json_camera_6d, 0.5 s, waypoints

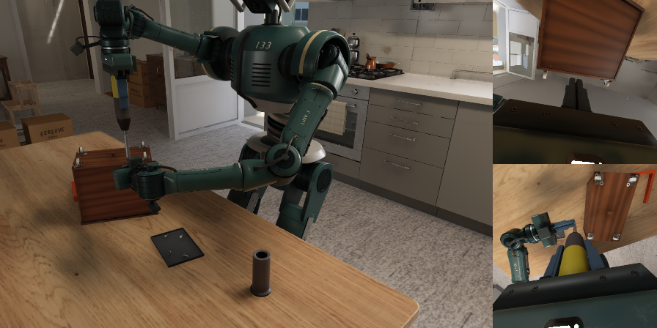R -319 -159 937, -1 93 37, -54 -32 78, 37. L -322 13 993, -53 -16 84, -84 21 -49, 2. Base. Camera 577, 1 -93 -38
{"right": {"position": [-0.319, -0.159, 0.937], "rotation": [-0.843, 0.196, -0.502, -0.539, -0.320, 0.780], "gripper": 0.037}, "left": {"position": [-0.322, 0.013, 0.993], "rotation": [0.095, 0.966, 0.241, -0.845, 0.206, -0.494], "gripper": 0.002}, "base": [0.000, 0.000, 0.000]}

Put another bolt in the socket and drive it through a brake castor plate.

{"right": {"position": [-0.326, -0.153, 0.937], "rotation": [-0.843, 0.195, -0.502, -0.538, -0.319, 0.780], "gripper": 0.001}, "left": {"position": [-0.322, 0.012, 0.993], "rotation": [0.095, 0.966, 0.240, -0.845, 0.206, -0.494], "gripper": 0.000}, "base": [0.000, 0.000, 0.000]}
